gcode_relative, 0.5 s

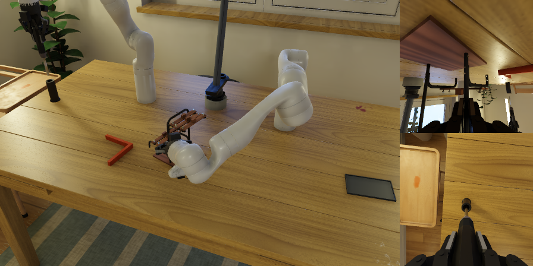R 219 -739 311, 0 -1 -100, -11 99 -1, 30. L 472 -6 97, -69 -59 -42, 64 -76 1, 6. Camera 1344 449 814, -77 -30 -57, -36 93 -1

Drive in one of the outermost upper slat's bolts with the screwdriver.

T1 G91 G1 X32.2 Y56.7 Z6.2 A0.0 B-0.1 C12.3 S0.0
T2 G91 G1 X0.0 Y0.0 Z0.0 A0.0 B0.0 C0.0 S0.0
